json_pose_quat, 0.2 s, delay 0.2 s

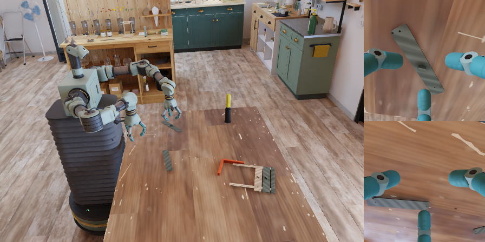R 368 -292 175, -1 0 -100, 26 97 0, 64, tips 0 -40 142, 35 20 142, -35 20 141. L 578 13 107, 0 0 -100, -74 -67 -1, 55, tips 0 36 138, 31 -18 137, -31 -18 137. Base. Camera 654 -1747 1112, 0 86 -51, 100 -3 -6
{"right": {"position": [0.368, -0.292, 0.175], "rotation": [0.003, -0.131, -0.991, 0.000], "gripper": 0.064, "thumb": [0.000, -0.040, 0.142], "index": [0.035, 0.020, 0.142], "middle": [-0.035, 0.020, 0.141]}, "left": {"position": [0.578, 0.013, 0.107], "rotation": [0.003, -0.913, 0.407, -0.001], "gripper": 0.055, "thumb": [0.000, 0.036, 0.138], "index": [0.031, -0.018, 0.137], "middle": [-0.031, -0.018, 0.137]}, "base": [0.000, 0.000, 0.000]}

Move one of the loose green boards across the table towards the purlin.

{"right": {"position": [0.368, -0.291, 0.175], "middle": [-0.035, 0.020, 0.142]}, "left": {"position": [0.574, 0.038, 0.082], "rotation": [0.003, -0.984, 0.179, -0.003], "gripper": 0.018, "thumb": [0.000, 0.021, 0.131], "index": [0.012, -0.007, 0.129], "middle": [-0.013, -0.007, 0.129]}}
